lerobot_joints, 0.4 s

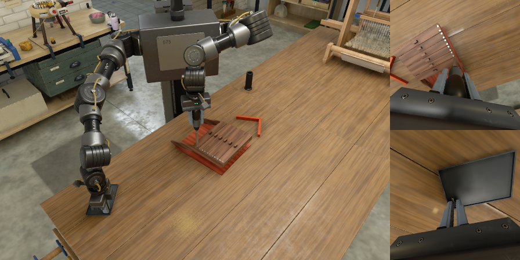R joints 86 23 -119 39 -67 21 32, 658 -393 21, 0 0 -100, -98 20 0, 8. L joints 117 1 -107 104 -67 23 13, 454 7 232, 0 0 -100, 0 -100 0, 35. Torso joints 692. Base. Camera 1377 -139 1008, -74 11 -66, 17 98 -3
{"right_j1.pos": 85.9, "right_j2.pos": 23.3, "right_j3.pos": -119.1, "right_j4.pos": 38.6, "right_j5.pos": -66.7, "right_j6.pos": 21.1, "right_j7.pos": 32.0, "right_grip.pos": 7, "left_j1.pos": 117.5, "left_j2.pos": 0.8, "left_j3.pos": -107.5, "left_j4.pos": 103.6, "left_j5.pos": -67.1, "left_j6.pos": 22.9, "left_j7.pos": 13.1, "left_grip.pos": 31, "t1.pos": 692.2, "forward.pos": 0.0, "left.pos": 0.0, "turn_left.pos": 0.0}

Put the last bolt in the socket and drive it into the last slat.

{"right_j1.pos": 85.2, "right_j2.pos": 23.2, "right_j3.pos": -119.1, "right_j4.pos": 38.2, "right_j5.pos": -66.0, "right_j6.pos": 20.9, "right_j7.pos": 31.9, "right_grip.pos": 8, "left_j1.pos": 116.8, "left_j2.pos": 0.7, "left_j3.pos": -107.7, "left_j4.pos": 103.6, "left_j5.pos": -66.9, "left_j6.pos": 22.2, "left_j7.pos": 13.1, "left_grip.pos": 22, "t1.pos": 692.3, "forward.pos": 0.0, "left.pos": 0.0, "turn_left.pos": 0.0}
